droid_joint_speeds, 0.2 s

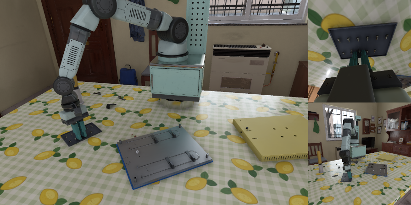R joints 39 64 -1 88 19 31 61, 423 -339 778, 7 14 -99, -89 46 0, 14. Camera 1001 154 1282, -85 -25 -46, -26 96 -4

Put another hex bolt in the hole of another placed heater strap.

[0.00, 0.02, 0.00, -0.02, 0.00, 0.00, 0.00, 0.86]
